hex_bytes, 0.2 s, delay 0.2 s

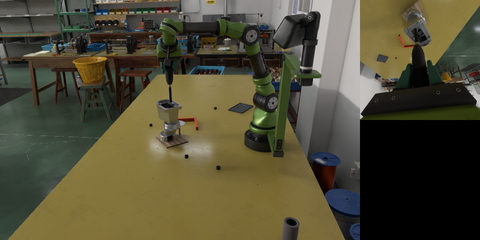R -59 279 1216, -7 82 56, -99 1 -14, 37. Camera 648, -1 39 92, 100 4 0

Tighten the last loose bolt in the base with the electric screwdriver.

7FE8097FF800800800B61
